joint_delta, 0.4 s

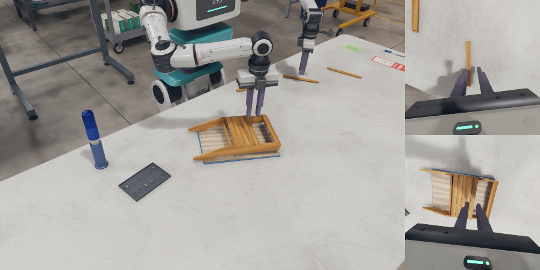R joints 80 28 -74 81 -100 100 -98, 527 -147 136, -1 1 -100, 50 87 0, 22. L joints 65 81 -77 121 -99 82 -101, 352 369 59, -1 0 -100, 63 -78 0, 29. Torso joints 325. Base. Camera 1158 -874 809, -61 48 -63, 62 78 0

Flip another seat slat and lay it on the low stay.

R503498501498502503500500 L486518493497489476403500 B500500500
